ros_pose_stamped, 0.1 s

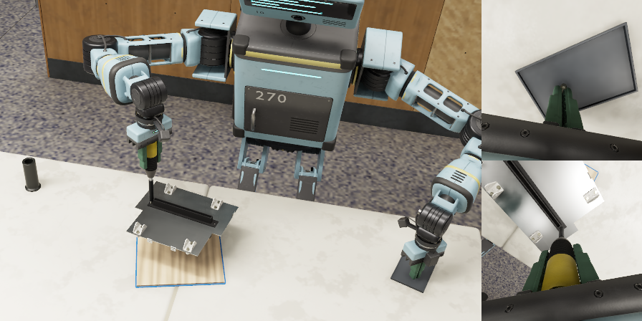R 453 -329 280, 0 0 -100, 81 -58 0, 35. L 440 431 15, 0 0 -100, -55 84 0, 3. Base. Camera 1718 47 1291, -79 -8 -60, -16 98 7
right_pose: {position: {x: 0.4530, y: -0.3286, z: 0.2797}, orientation: {x: -0.889, y: -0.458, z: 0.001, w: 0.001}}
right_gripper: {position: 0.0352}
left_pose: {position: {x: 0.4403, y: 0.4308, z: 0.0151}, orientation: {x: 0.285, y: -0.958, z: 0.001, w: 0.003}}
left_gripper: {position: 0.0027}
base: {forward: 0.0000, left: 0.0000, turn_left: 0.000}

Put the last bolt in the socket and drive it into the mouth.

right_pose: {position: {x: 0.4530, y: -0.3276, z: 0.2797}, orientation: {x: -0.889, y: -0.458, z: 0.000, w: 0.001}}
right_gripper: {position: 0.0253}
left_pose: {position: {x: 0.4403, y: 0.4312, z: 0.0150}, orientation: {x: 0.285, y: -0.958, z: 0.001, w: 0.003}}
left_gripper: {position: 0.0000}
base: {forward: 0.0000, left: -0.0002, turn_left: 0.000}
